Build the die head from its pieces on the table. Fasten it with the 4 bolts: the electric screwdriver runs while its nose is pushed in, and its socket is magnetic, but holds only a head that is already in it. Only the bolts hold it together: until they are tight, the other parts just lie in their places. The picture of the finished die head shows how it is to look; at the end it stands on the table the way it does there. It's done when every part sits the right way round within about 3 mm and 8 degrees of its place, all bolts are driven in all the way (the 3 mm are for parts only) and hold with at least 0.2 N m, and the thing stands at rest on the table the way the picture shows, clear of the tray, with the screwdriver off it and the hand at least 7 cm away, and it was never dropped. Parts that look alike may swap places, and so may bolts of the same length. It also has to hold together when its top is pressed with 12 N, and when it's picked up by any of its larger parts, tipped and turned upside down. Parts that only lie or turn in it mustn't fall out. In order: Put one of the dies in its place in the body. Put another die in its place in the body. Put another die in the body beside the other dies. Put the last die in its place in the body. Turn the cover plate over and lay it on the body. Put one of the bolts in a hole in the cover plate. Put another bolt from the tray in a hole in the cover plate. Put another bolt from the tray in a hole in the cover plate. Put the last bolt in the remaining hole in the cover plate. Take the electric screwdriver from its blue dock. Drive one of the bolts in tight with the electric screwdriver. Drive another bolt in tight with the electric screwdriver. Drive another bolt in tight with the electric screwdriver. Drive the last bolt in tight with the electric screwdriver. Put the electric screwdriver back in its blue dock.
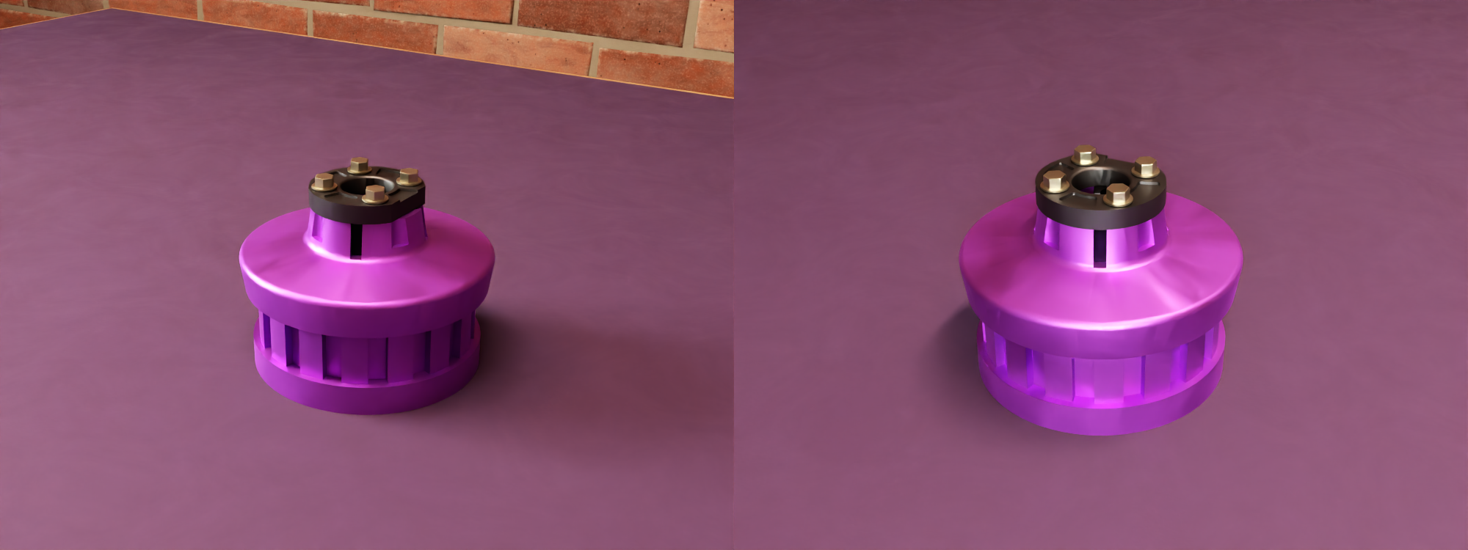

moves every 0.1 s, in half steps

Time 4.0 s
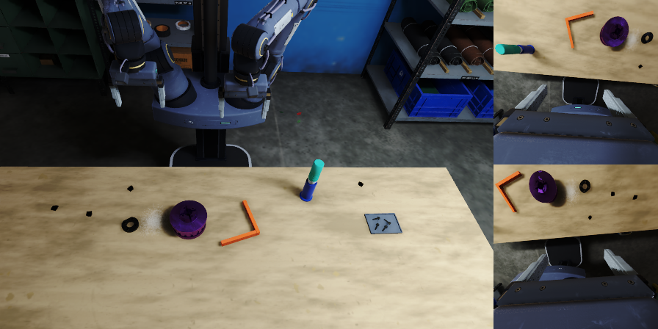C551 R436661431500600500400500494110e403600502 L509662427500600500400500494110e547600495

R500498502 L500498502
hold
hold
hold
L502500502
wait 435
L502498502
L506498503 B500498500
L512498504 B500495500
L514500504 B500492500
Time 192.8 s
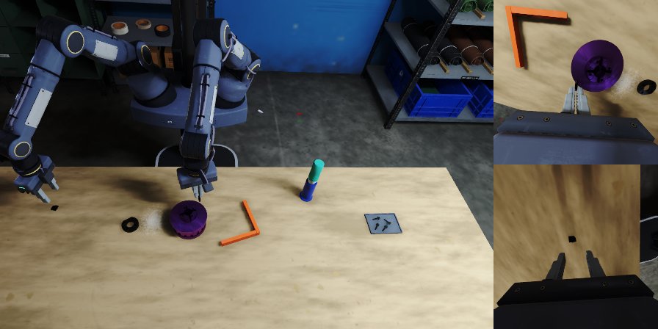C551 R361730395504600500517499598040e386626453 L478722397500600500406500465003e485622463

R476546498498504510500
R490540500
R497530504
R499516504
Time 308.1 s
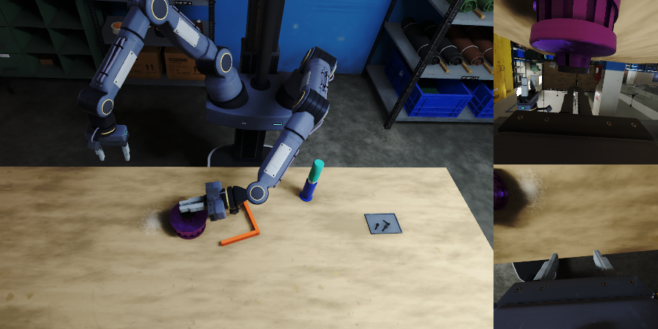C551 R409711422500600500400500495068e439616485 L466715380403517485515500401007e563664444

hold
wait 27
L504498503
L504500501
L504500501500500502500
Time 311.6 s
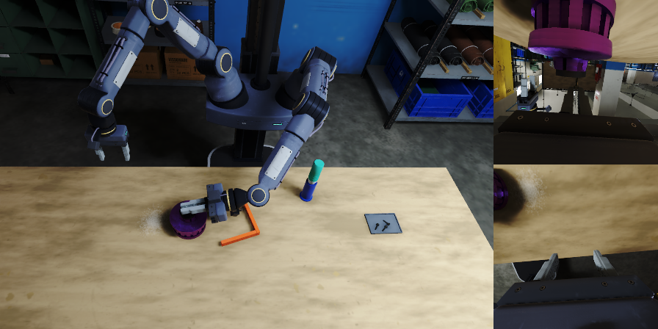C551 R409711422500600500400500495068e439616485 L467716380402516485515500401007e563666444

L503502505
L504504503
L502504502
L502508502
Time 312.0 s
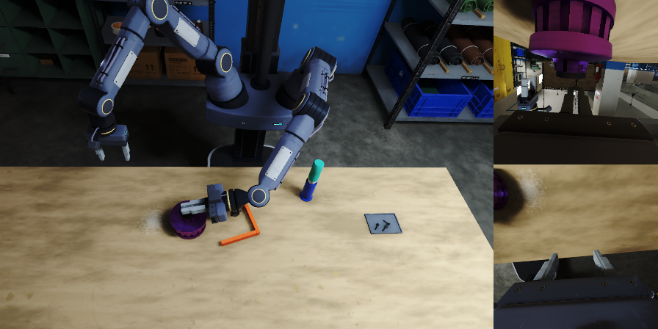C551 R409711422500600500400500495068e439616485 L467716380402516485515500401007e563666443

L502498502
hold
hold
hold
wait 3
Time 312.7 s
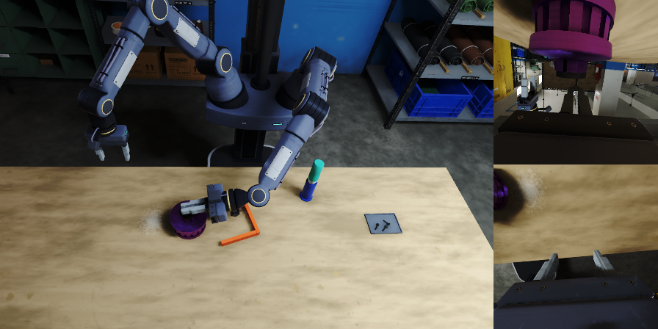C551 R409711422500600500400500495068e439616485 L467716380402516485515500401008e563666444

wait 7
L501500504
hold
L502502502
hold
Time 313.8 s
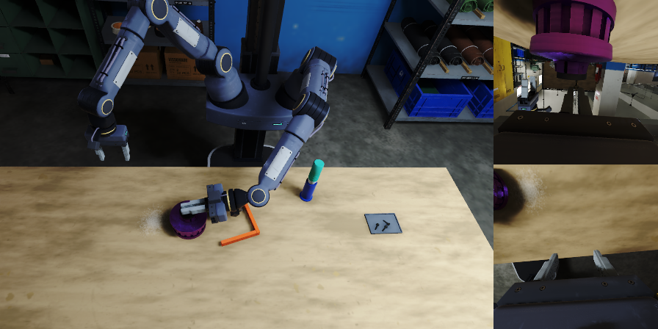C551 R409711422500600500400500495068e439616485 L467717380402517485515500401008e563666443

L502500502
hold
hold
L504498503
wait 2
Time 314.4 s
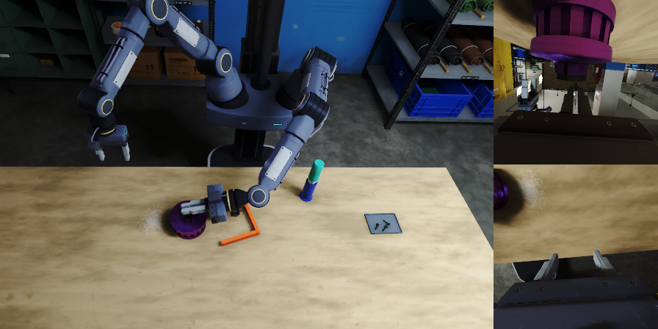C551 R409711422500600500400500495068e439616485 L467717380402516485515500401007e563666443

L502498502
L502500502
L502504502
L502506500
L502506500
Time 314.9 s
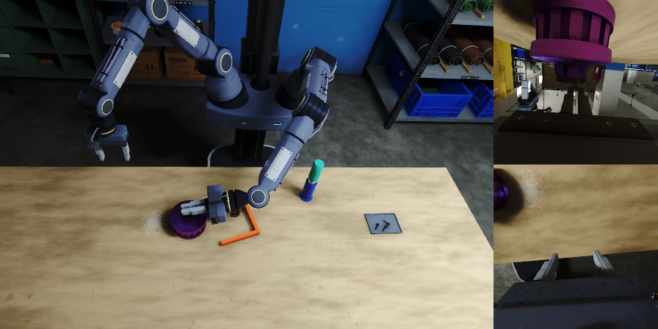C551 R409711422500600500400500495068e439616485 L467718380402516485515500401007e563667443

L502506500
L504506501
L504506501
L502504500
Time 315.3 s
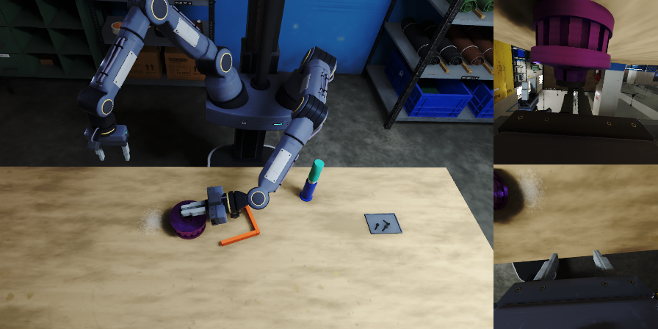C551 R409711422500600500400500495068e439616485 L467720380402516486515500401007e563669443

hold
hold
hold
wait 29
L504502501500498500514
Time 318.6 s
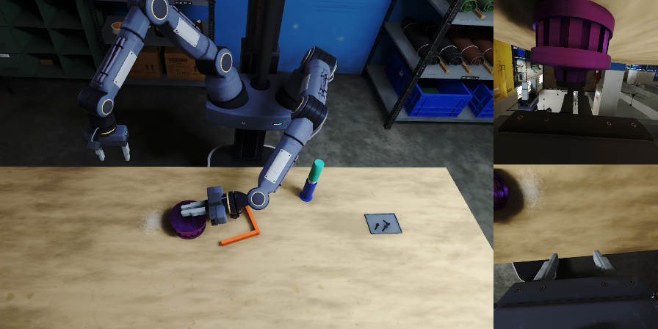C551 R409711422500600500400500495068e439616485 L467720380402516486514501401007e563669443

L504502501500498500506
hold
L502500500
L502494502
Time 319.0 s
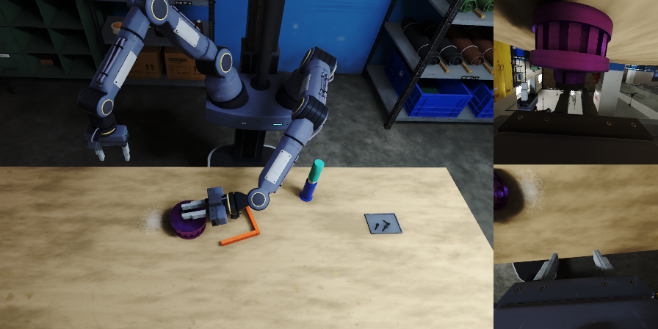C551 R409711422500600500400500495068e439616485 L467720379402516485515501401021e563669443

L506486503
L516478502
L530464505
L548456505496502497518
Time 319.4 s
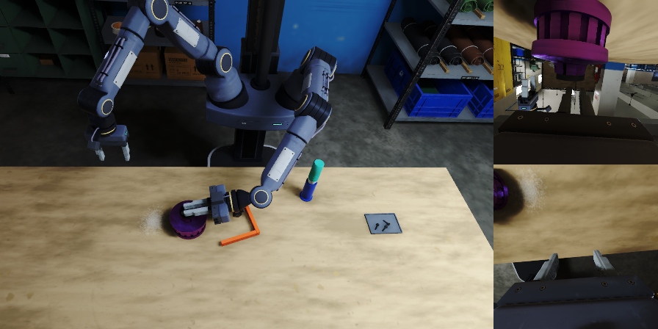C551 R409711422500600500400500495068e439616485 L470716380402516485516501401013e566665443

L566454508491504493500
L583462511484506485500
L597478515475508478500
L607494516466510471500
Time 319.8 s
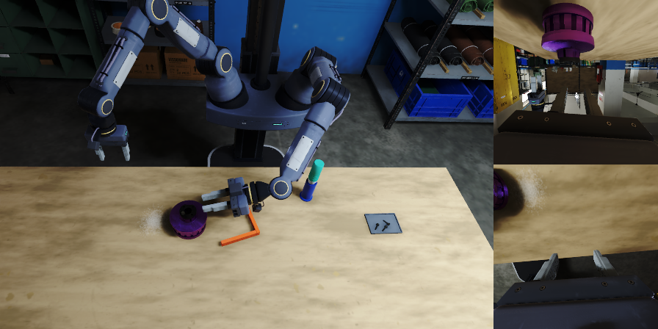C551 R409711422500600500400500495068e439616485 L486709381404523486512489401031e577651445

L611510513461514466500e539442520
L616516511459518463500
L614518511461520464500
L620516512459522461500
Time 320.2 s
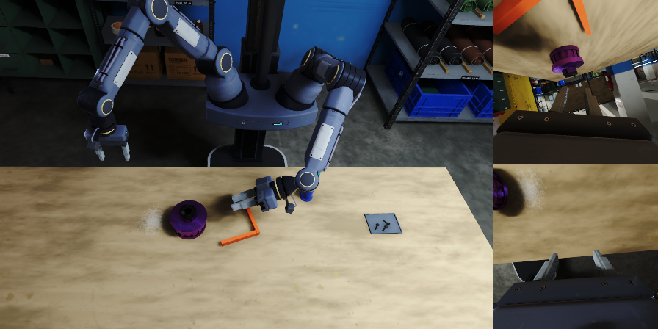C551 R409711422500600500400500495068e439616485 L509712383410542487495461408031e585640449

L620512510459526461500
L620510508463528464500
L618508508465530464500
L620506510467532463500e515472521
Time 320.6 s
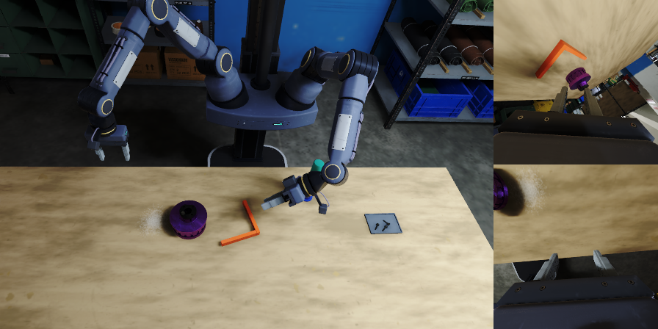C551 R409711422500600500400500495068e439616485 L533714385421561489467443425031e592632454

L620504508467534463500
L618506506469536463500
L620508506471538463500
L620506510473540464500
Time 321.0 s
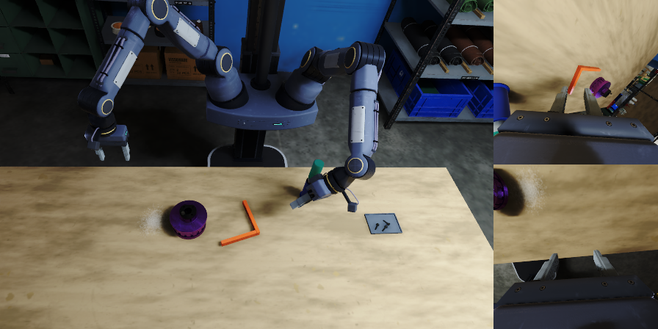C551 R409711422500600500400500495068e439616485 L557716386437577491436442450031e596628458

L622506512475542464500
L622506512477542466500
L618512512483542467500
L620516510483544465500
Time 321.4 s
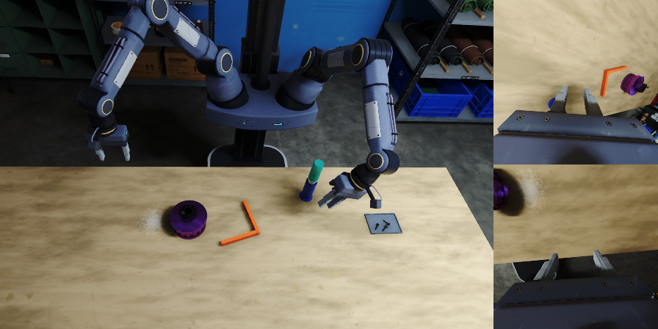C551 R409711422500600500400500495068e439616485 L582717388455589494413454482031e601626460

L622518508485546465500
L622520506487548468500e513516492
L618522506491546468500
L618524508493548467500
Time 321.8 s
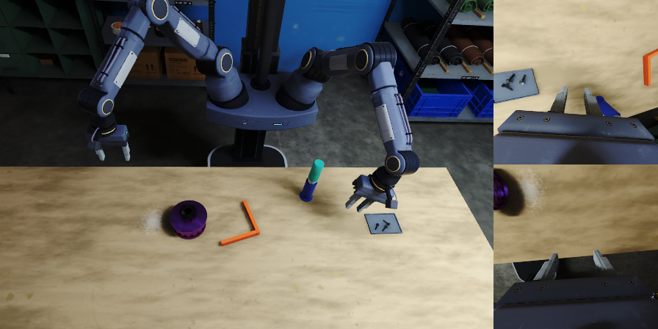C551 R409711422500600500400500495068e439616485 L606721390475597497404476516031e604629459

L618522508495548467500
L608524510498544471500
L596534508500538476500
L572542507501528482500
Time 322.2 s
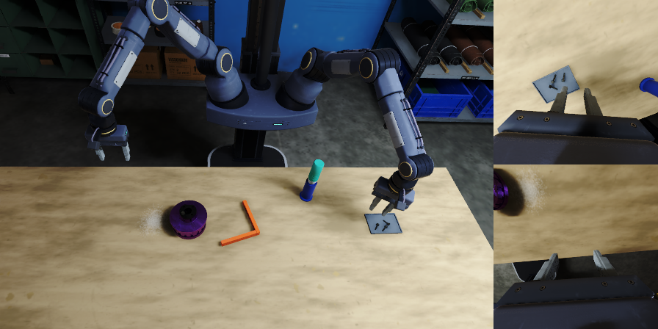C551 R409711422500600500400500495068e439616485 L628727391494600500411495545031e608633458

L546548505500518488500
L522542501499508494500
L510536502
L504524501
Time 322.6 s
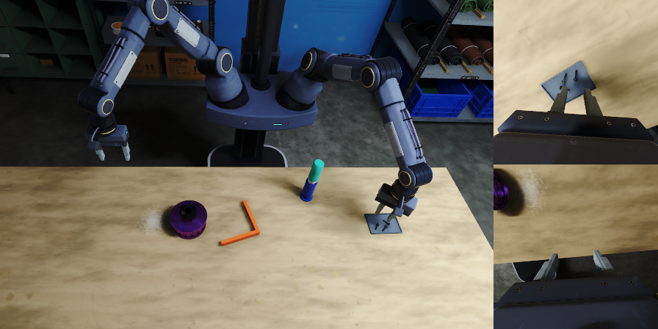C551 R409711422500600500400500495068e439616485 L635736391500600500415500553031e610638455

L500512502500500500500
hold
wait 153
L500498502500500500482
L502502500
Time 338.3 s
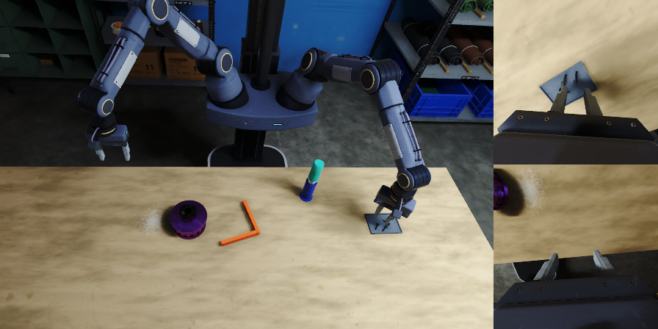C551 R409711422500600500400500495068e439616485 L635738391500600500415500553031e610639454

L502508500
L502516500500502500500
L500520500
L500520500
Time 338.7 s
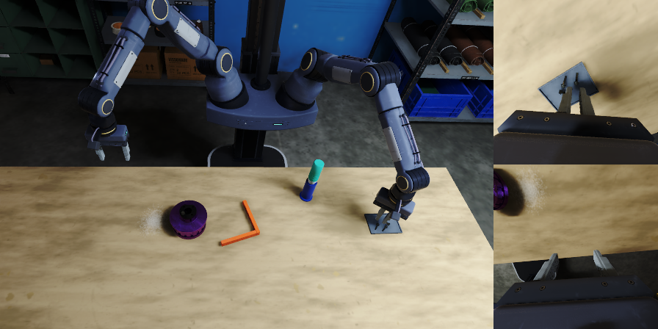C551 R409711422500600500400500495068e439616485 L635741391500600501416500554013e611641453

L500518500
L500514498
L500512500
L500508500
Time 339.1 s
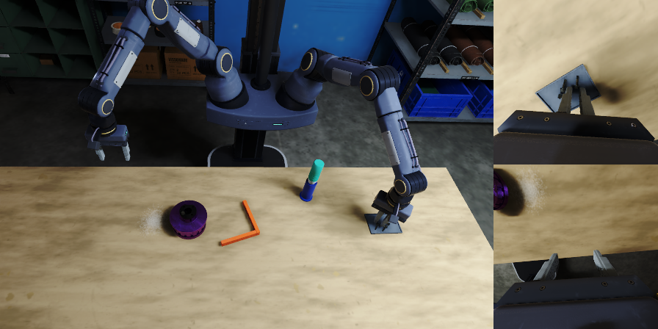C551 R409711422500600500400500495068e439616485 L635744390500600501416500554013e611644452

L500506502
hold
hold
hold
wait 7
